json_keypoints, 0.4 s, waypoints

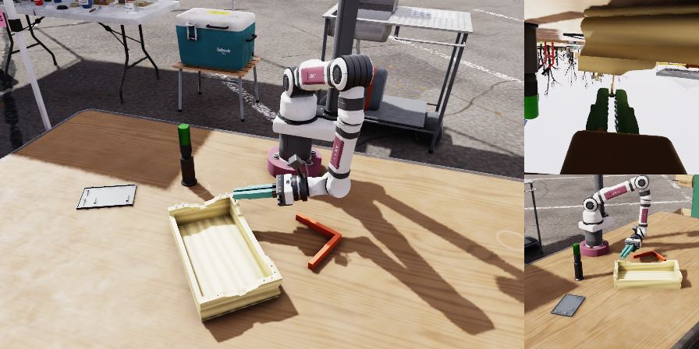R 296 -79 88, 26 -95 -16, 97 26 4, 6. Camera 1044 201 688, -79 -23 -56, -29 96 2
{"arm": {"points": [264.5, 35.2, 107.3, 283.0, -82.4, 87.5, 308.3, -75.7, 88.4]}}

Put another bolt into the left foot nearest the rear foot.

{"arm": {"points": [264.3, 34.2, 105.0, 284.1, -83.1, 85.3, 306.7, -77.0, 86.1]}}
